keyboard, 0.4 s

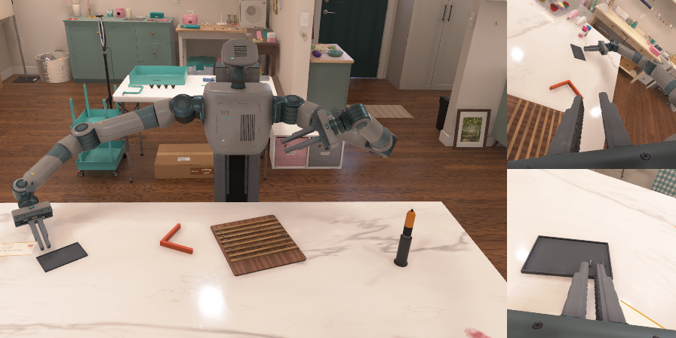R -715 983 1304, 53 47 -71, -81 0 -59, 10. L 128 626 1419, -91 42 -3, -33 -65 69, 24. Base. Camera 1775, 1 45 89, 100 -3 0

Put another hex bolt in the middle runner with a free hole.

R> d17 f8 s20
